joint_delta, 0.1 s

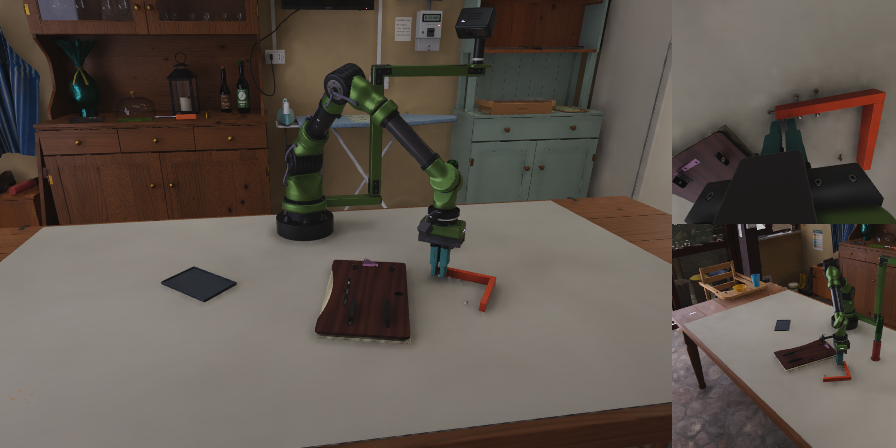R joints -18 42 27 97 -39 56 -102, 353 284 24, 0 1 -100, 58 81 1, 10. Camera 1257 -93 507, -92 14 -36, 15 99 0

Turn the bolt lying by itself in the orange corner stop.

R500501499490501509499500
